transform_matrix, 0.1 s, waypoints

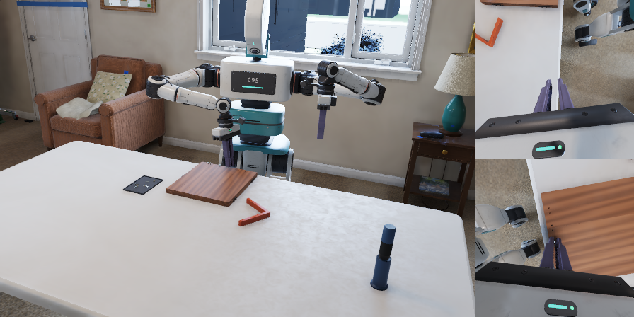R 329 -57 43, 8 14 -99, 88 -48 0, 6. L 390 321 234, 0 0 -100, -100 0 0, 16. Base. Camera 2025 325 767, -91 -19 -37, -21 98 3
right matrix: 0.472 0.878 0.079 0.329 0.868 -0.478 0.136 -0.057 0.157 0.005 -0.988 0.043; gripper: 0.006
left matrix: 0.000 -1.000 0.003 0.390 -1.000 0.000 -0.004 0.321 0.004 -0.003 -1.000 0.234; gripper: 0.016
base: 0.000 0.000 0.000

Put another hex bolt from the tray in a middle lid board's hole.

right matrix: 0.474 0.878 0.061 0.328 0.872 -0.478 0.104 -0.060 0.120 0.004 -0.993 0.040; gripper: 0.000
left matrix: 0.001 -1.000 0.003 0.389 -1.000 -0.001 -0.003 0.320 0.003 -0.003 -1.000 0.235
